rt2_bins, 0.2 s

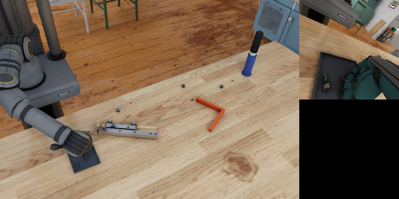R 472 95 -2, -10 -12 -99, -80 61 0, 0, tips 15 32 89, 16 45 90, 6 38 52. Base. Camera 1115 5 846, -62 36 -70, 49 87 1

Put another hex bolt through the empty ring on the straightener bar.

0 128 128 131 127 129 127 255 128 129 128 128 128 128 128 128 128 128 128 128
